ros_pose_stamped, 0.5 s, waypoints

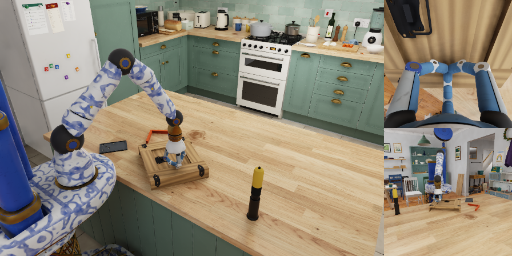R 449 -177 56, 0 0 -100, 43 -91 0, 0, tips 0 -8 132, 7 4 132, -7 4 133. Base. Camera -383 -873 868, 71 51 -49, 59 -81 0
pose: {position: {x: 0.4493, y: -0.1768, z: 0.0559}, orientation: {x: 0.976, y: 0.218, z: 0.000, w: 0.001}}
gripper: {position: 0.0000}
thumb: {thumb_x: 0.0000, thumb_y: -0.0080, thumb_z: 0.1318}
index: {index_x: 0.0065, index_y: 0.0042, index_z: 0.1319}
middle: {middle_x: -0.0069, middle_y: 0.0036, middle_z: 0.1327}
base: {forward: 0.0000, left: 0.0000, turn_left: 0.000}

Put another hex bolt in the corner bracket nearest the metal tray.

pose: {position: {x: 0.4527, y: -0.1558, z: 0.0709}, orientation: {x: 0.976, y: 0.218, z: -0.001, w: 0.001}}
thumb: {thumb_x: 0.0000, thumb_y: -0.0050, thumb_z: 0.1297}
index: {index_x: 0.0020, index_y: 0.0019, index_z: 0.1288}
middle: {middle_x: -0.0029, middle_y: 0.0008, middle_z: 0.1297}
base: {forward: 0.0000, left: -0.0003, turn_left: 0.000}
